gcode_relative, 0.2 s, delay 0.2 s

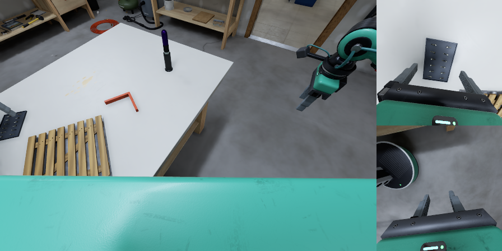R 461 -390 202, 0 -1 -100, 86 -50 0, 50. L 477 828 71, 0 0 -100, 28 -96 0, 110. Base. Camera 122 2 594, 52 0 -85, 1 -100 0

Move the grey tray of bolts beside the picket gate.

T2 G91 G1 X0.1 Y0.8 Z-19.8 A-0.1 B0.1 C0.5 S110.0
